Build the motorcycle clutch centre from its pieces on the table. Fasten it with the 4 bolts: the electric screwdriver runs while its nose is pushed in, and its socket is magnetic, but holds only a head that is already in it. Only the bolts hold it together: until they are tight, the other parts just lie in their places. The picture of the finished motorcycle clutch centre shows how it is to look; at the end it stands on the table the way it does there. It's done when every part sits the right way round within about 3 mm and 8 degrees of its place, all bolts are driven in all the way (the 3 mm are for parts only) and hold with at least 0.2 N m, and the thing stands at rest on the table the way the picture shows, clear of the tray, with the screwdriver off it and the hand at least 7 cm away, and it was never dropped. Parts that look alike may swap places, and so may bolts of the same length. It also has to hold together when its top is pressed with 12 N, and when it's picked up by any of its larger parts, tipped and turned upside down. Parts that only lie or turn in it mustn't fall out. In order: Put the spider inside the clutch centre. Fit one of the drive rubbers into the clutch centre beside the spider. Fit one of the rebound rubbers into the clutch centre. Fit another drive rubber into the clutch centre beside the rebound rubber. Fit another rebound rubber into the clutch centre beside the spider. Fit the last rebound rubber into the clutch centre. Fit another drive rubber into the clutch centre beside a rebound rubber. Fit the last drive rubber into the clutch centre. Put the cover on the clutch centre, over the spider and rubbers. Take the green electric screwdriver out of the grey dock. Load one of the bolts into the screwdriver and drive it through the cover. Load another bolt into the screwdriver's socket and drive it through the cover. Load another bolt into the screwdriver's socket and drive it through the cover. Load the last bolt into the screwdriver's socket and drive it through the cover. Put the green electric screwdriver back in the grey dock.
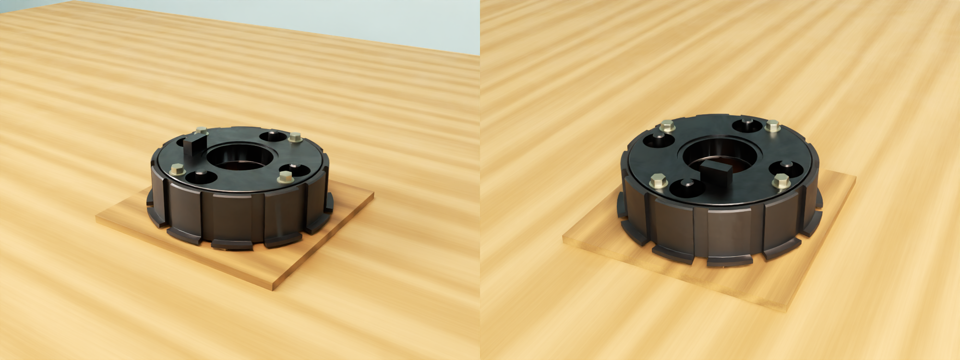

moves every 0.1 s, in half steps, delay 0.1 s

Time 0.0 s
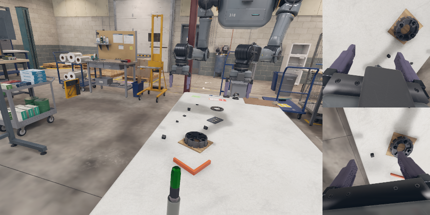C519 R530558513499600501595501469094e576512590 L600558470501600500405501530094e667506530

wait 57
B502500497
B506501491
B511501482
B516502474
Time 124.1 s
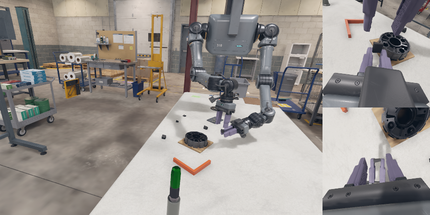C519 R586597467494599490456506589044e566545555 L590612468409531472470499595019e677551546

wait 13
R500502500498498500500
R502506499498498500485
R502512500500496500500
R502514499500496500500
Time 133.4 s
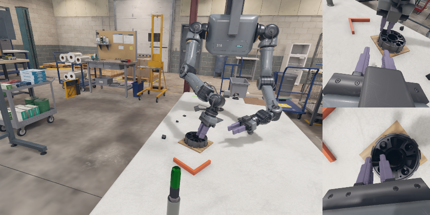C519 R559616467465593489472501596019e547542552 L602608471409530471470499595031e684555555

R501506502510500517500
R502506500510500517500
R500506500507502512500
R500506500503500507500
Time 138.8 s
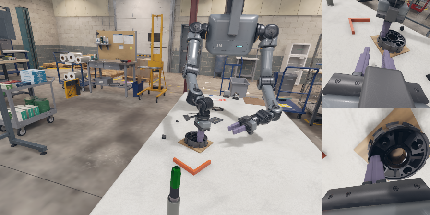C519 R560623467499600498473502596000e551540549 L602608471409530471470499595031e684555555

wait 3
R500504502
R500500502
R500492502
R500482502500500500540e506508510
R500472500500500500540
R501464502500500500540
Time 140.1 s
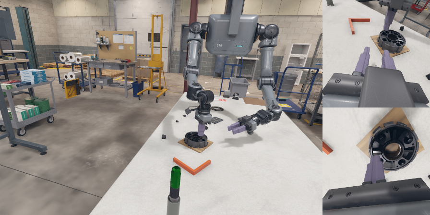C519 R560613468499600498473502596000e553543552 L602608471409530471470499595031e684555555

R498476500502500500540
R500482498500500500540
R500492500500500500540
R500498500500500500532
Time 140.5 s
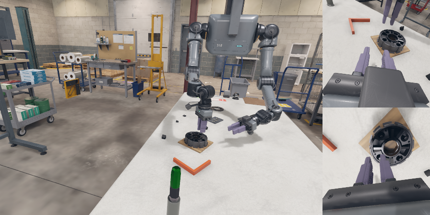C519 R560607468499600498473501596035e555543552 L602608471409530471470499595031e684555555

hold
R500500500
hold
hold
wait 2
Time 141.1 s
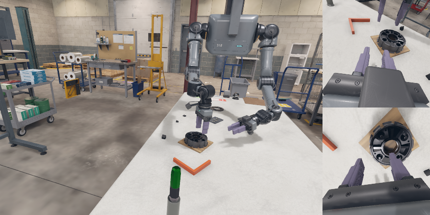C519 R560607468499600498473501596060e555543553 L602608471409530471470499595031e684555555

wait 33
R500500500500500502500
R498502500497500503460
R498504501494502509460
R496504501490504514460
R496506501487504520500
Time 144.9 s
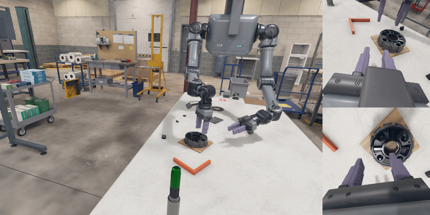C519 R560607468494600495474503596054e553544555 L602608471409530471470499595031e684555555

R496506501482506524460
R495506503481506526467
R495508503479506526500
R494506499479506528500
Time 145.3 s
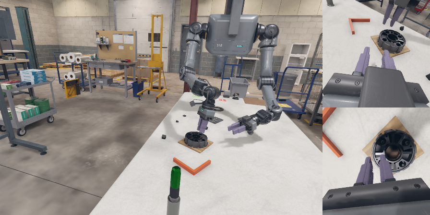C519 R559608468478596485476510597020e546546559 L602608471409530471470499595031e684555555

R496506501479506528500
R496508501480504524500
R497512503483504521500
R498514501486504517500
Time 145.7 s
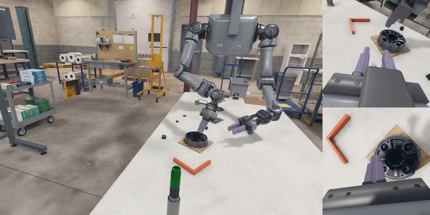C519 R558610468458586471477520595000e536542558 L602608471409530471470499595031e684555555

R498518500491502512500
R498522500494502507500
R500524502497500503500
R500522502
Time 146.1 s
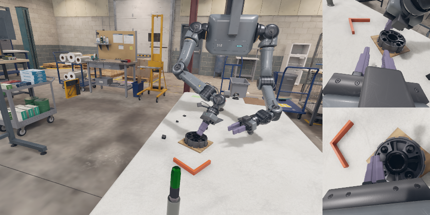C519 R557614469449579466477526594000e535539554 L602608471409530471470499595031e684555555

R500518500500500500500
R500512500
R500510500
hold
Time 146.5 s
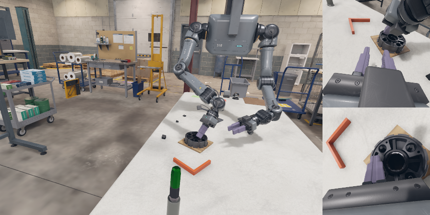C519 R557618469449579466477526594000e536539553 L602608471409530471470499595031e684555555

hold
hold
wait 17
R500504500
R498506500
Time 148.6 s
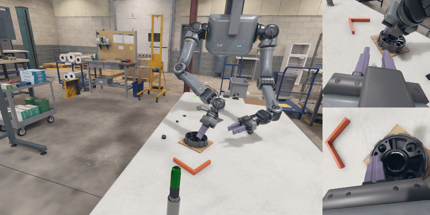C519 R557619469449579466477526594000e536539553 L602608471409530471470499595031e684555555

R498508500
R498508500
R500508500
R500508500
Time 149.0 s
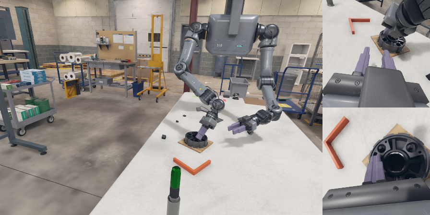C519 R557620469449579466477526594000e537539553 L602608471409530471470499595031e684555555

R500508500
R500506500
R500506498
hold
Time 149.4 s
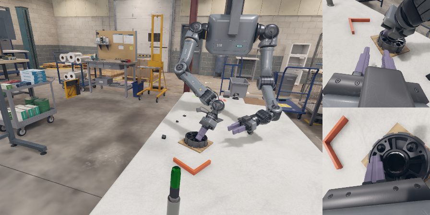C519 R557621469449579466477526594000e537539553 L602608471409530471470499595031e684555555

R503506497
R503506495
R503506495
R504506493
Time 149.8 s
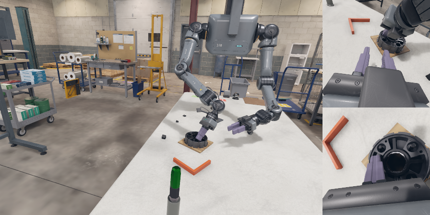C519 R557621468448579466477525594000e538539552 L601608472409530471470499595031e684555555

R504504491
R505504487
R505504487
R505504489
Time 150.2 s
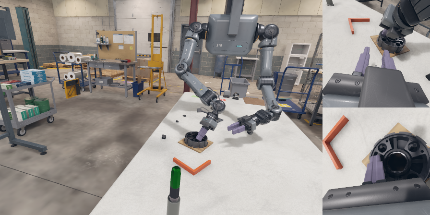C519 R557621468448579467477524594000e539539551 L601608472409530471470499595031e684555555

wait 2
R505500489
R505496489
R502486490
R499478498498500500540
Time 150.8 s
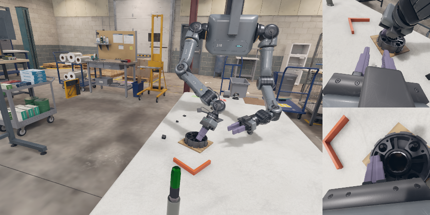C519 R558620467449579466477525594000e539539551 L602608471409530471470499595031e684555555

R497474503503500497540
R500470502506498493540
R504472499513496487540
R504478499521496480540
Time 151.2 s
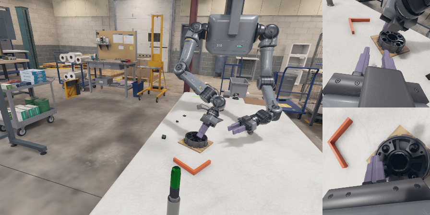C519 R558615467451581467477524594000e537539553 L602608472409530471470499595031e684555555

R504482501524494475540
R501482502525494473538 L500500500
R501482502524494475500
R501482502523492475500
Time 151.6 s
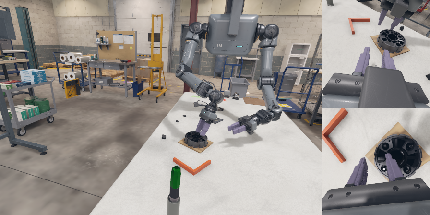C519 R558610467470594483476510596058e545543556 L602608471409530471470499595031e684555555

R501484502520494478500
R501490502514496485500
R502494499508498492500
hold
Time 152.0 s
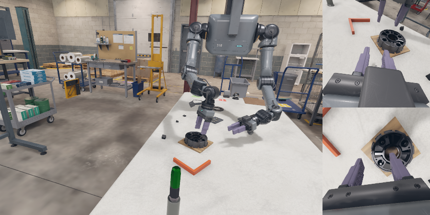C519 R558607467485599494472502596060e551543553 L602608471409530471470499595031e684555555

hold
R500500500
hold
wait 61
L500500502499502498500
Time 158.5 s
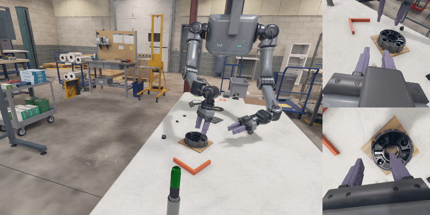C519 R559607467485599494472501596060e551543553 L602608471409530471470499595031e684555555

L497500505497502495525
L495502511494502490500
L493502519491502486500
L490504526489504479500
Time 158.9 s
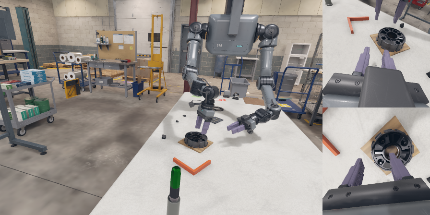C519 R559607467485599494472501596060e551543553 L601608473410534472471504596031e684555557

L485504536488508474500
L483502537486510472500
L485502538485510470500
L487504538485510470500
